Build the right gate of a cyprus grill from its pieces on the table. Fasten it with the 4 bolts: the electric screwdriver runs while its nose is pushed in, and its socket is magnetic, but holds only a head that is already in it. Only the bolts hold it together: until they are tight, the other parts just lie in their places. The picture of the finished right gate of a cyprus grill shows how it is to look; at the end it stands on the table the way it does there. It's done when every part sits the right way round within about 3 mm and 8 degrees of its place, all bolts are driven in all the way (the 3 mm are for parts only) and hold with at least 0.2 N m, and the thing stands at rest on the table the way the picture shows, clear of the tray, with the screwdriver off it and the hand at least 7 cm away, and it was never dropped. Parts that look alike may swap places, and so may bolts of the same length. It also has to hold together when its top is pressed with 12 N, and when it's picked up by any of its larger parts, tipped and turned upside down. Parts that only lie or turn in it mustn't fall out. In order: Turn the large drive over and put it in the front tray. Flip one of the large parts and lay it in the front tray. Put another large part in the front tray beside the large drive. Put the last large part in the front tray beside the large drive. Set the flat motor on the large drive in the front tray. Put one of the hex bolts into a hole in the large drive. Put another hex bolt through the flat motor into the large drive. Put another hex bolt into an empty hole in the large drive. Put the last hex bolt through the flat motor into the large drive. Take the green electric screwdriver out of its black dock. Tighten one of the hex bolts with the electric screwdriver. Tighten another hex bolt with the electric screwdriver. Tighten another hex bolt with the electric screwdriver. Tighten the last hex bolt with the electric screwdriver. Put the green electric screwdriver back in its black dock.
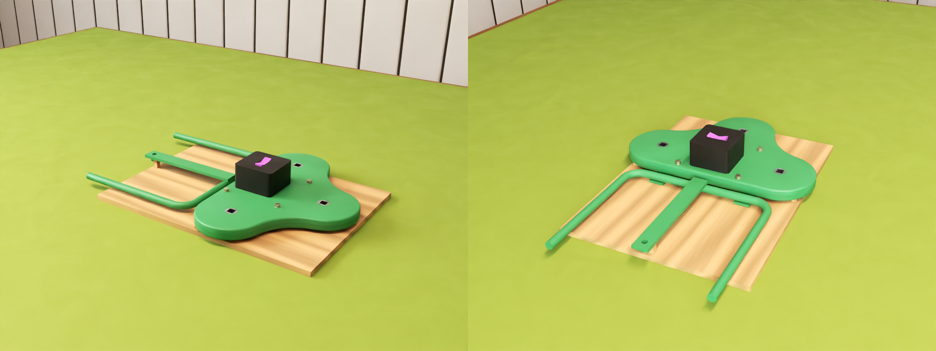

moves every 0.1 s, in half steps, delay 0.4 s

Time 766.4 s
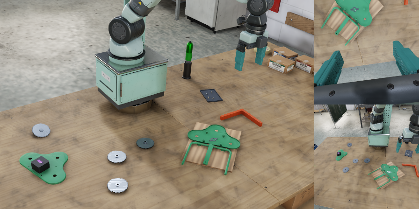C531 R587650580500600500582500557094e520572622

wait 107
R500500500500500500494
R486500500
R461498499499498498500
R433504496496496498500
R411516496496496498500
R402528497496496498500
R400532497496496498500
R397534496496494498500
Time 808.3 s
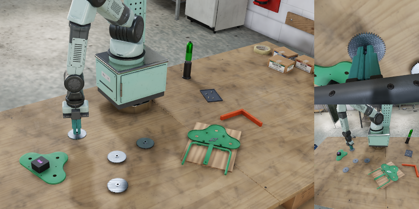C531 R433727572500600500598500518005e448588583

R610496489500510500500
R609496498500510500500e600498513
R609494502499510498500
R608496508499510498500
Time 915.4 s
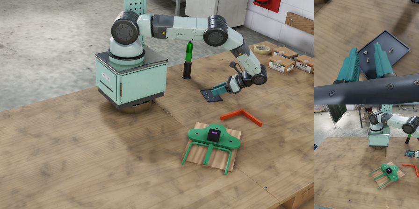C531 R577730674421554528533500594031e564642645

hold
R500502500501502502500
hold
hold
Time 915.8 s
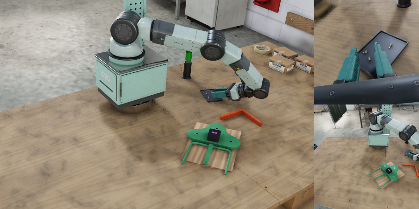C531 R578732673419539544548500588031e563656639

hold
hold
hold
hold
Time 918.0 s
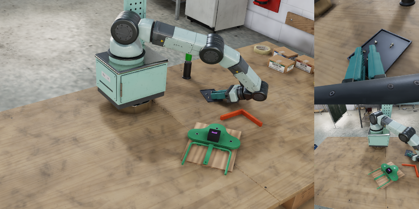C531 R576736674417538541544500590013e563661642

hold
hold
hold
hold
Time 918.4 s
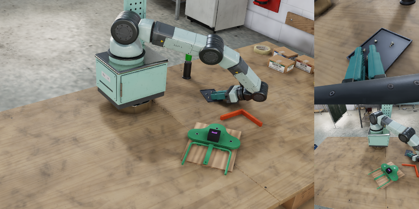C531 R576736674417538541544500590013e563662642

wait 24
R499494496499500498500
R496482483497500492500
R493470464492500484500
R487464444488500474500
R484464429485500469500
R480472422484500468500
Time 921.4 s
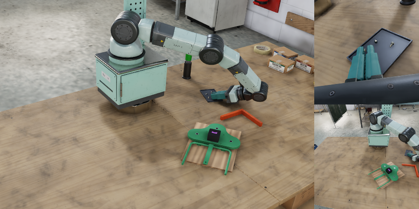C531 R576736674417538541544500590006e563661642

R478478419482500466500
R479484421482502466500
R483484420482502466500
R485486419484500468500
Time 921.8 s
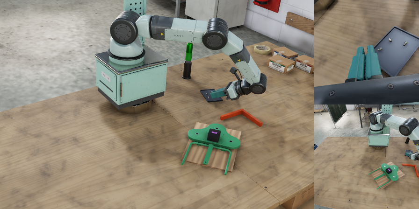C531 R573729663424554537544500590006e562638633

R485488419484500468500
R482488418481500467500
R482488418481500467500
R482488418482502466500
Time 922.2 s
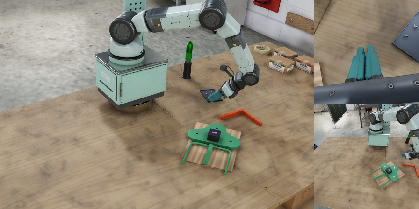C531 R569725646441575530545500589006e555615625

R483490420484502468500
R483490420484500468500
R481498417481500467500
R482512418482502466500
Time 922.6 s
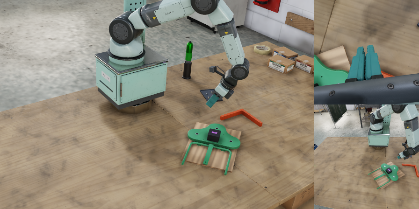C531 R566723629462590519545500589006e546600620

R484526424485502469500
R488536441486500476500
R491540461490500485500
R497536481494500492500
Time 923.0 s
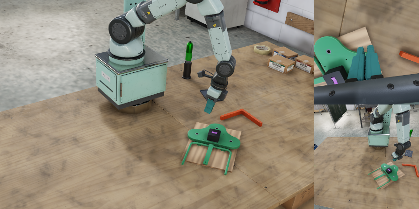C531 R562721612485599508546500589006e537590616

R501528494
hold
hold
R500500500
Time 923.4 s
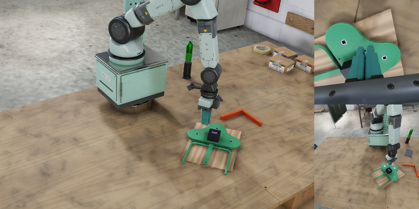C531 R559728599503600499546500589006e535592610

hold
hold
hold
hold
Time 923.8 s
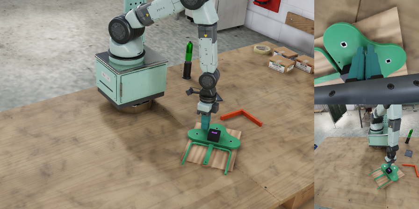C531 R559732598504600498546500589006e537595609

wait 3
R500502500
R497504499
R497504499
R498504501
R500504500
R500504500
R500504500
R502504499
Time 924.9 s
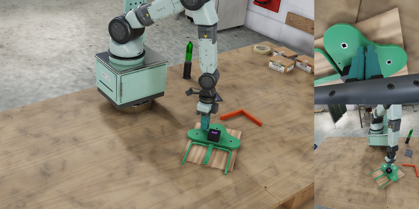C531 R559733598504600498546500589006e537595609

hold
R500502500
hold
R500502500
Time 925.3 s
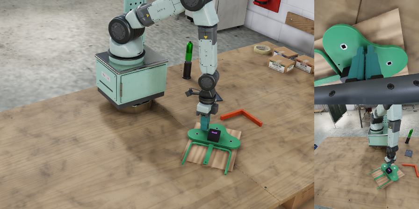C531 R559733598504600498546500589006e537596609

hold
hold
hold
hold
hold
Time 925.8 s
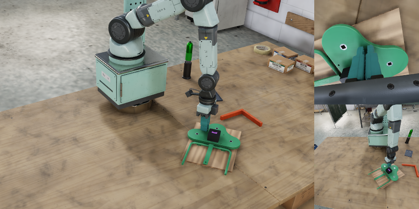C531 R559734598504600498546500589006e538596609

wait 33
R500502500
R500506500500500500509
hold
R500502500500500500514
R500500500500500500503
hold
hold
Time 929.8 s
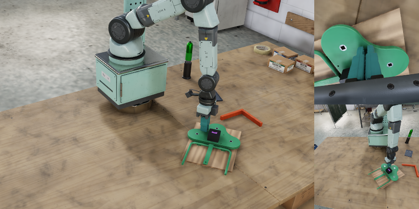C531 R559735598504600498546500589006e538597608

hold
hold
R500500500500500500504
hold
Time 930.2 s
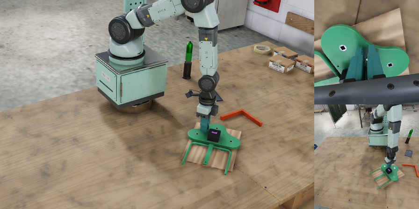C531 R559735598504600498546500589009e538597608

hold
R500484500
R500466500
R500452507501500502500
R500448519504500507500
R504452546508502516500
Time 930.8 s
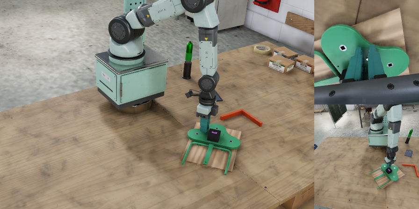C531 R559735598504600498546500589013e538597608

R509458571515504526518
R512474590518504531500
R515488595519504533500
R516502597520504534500
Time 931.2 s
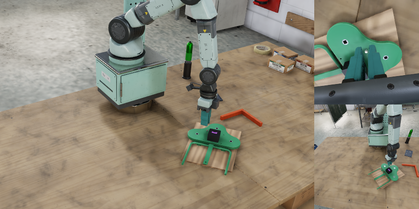C531 R559726600502600499547500588013e534590611

R516510593519504533500
R514512598519504533500
R514512601519504533500
R514512601521504532500
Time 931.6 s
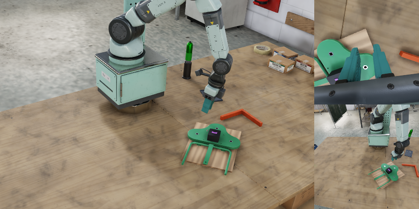C531 R561720617482598511549500587031e537589618

R514512598521504532500
R514512598522504533500
R516510597522504533500
R515512595521504532500
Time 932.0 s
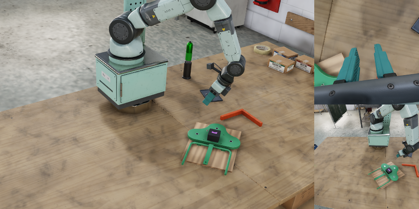C531 R564722637459588524552500586031e547600623

R512514598521504532500
R511526589521506529500
R512536583520504527500
R508538559516504521500
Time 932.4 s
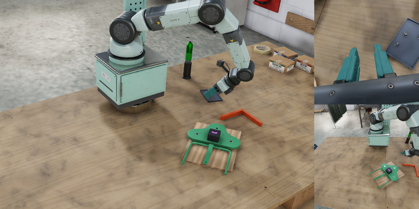C531 R567724658441571538554500584031e556615628

R506532534508502512500
R504520514503502505500
hold
hold
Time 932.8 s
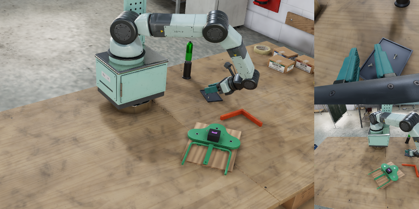C531 R570729677428550549556500583031e563636634

hold
hold
hold
hold
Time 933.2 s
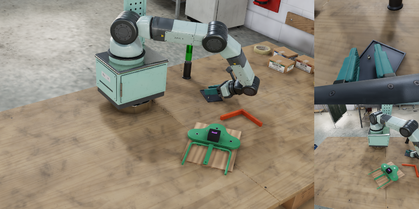C531 R571734682426544551557500582031e563646637

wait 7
R498500501500498500482
R495502503500490500500
R494506506500480500500
R494508506500480500500
R495510503500488500500
R497510502
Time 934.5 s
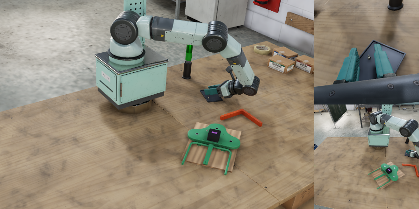C531 R571734682426544550556500583027e563645637

R498508501
R500506500
hold
R502502499
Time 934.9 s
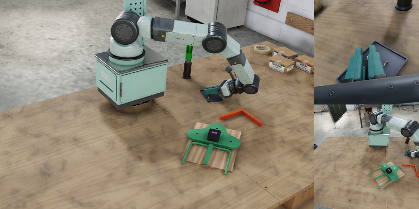C531 R569735683420544542546500589013e564649642

R500500500500500500488
R500500500
hold
hold
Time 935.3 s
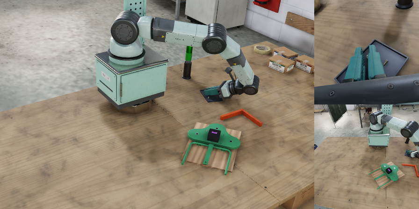C531 R569736683420544542546500589013e564650642

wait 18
R498496497
R496482483497496495500
R495468467495492489500
R493462445492486481500
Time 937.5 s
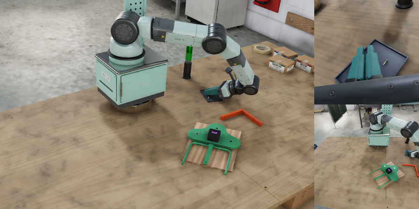C531 R570736683420544542546500589006e564650642

R488466427489480476500
R486472413488476472500
R487480408488476472500e480418473
R487486408491478472500
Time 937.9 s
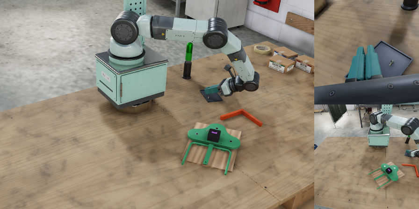C531 R569732678422549538543500590006e564643641

R485488409491478472500
R487490411493478471500
R488492410495478470500
R485494409495478470500
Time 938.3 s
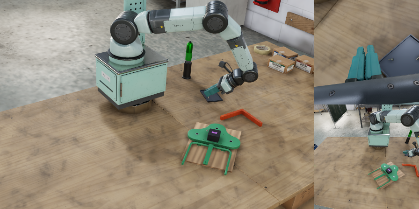C531 R566727660429567521528500596006e561625636

R484494407496478472500
R485490405497478471500
R485490409499478469500
R485490409499478469500
